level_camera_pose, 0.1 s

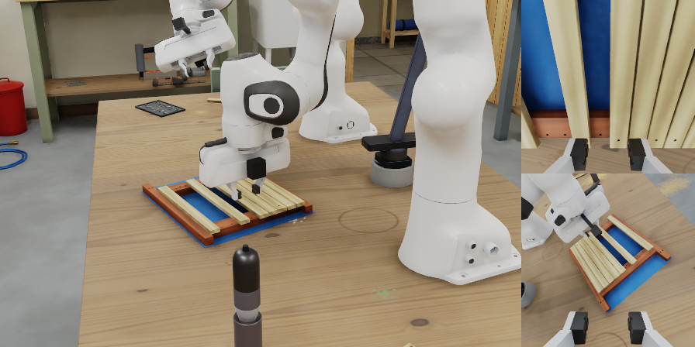R -157 372 1503, 17 59 -79, -94 33 4, 36. L -38 558 1195, 1 100 -2, 84 0 54, 36. Camera 625, -1 40 92, 100 2 0
R461593626517559421406533504036 L491639549501600498584500554036

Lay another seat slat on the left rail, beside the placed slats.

R464592619518548414421559516036 L494638535502600498583500555036
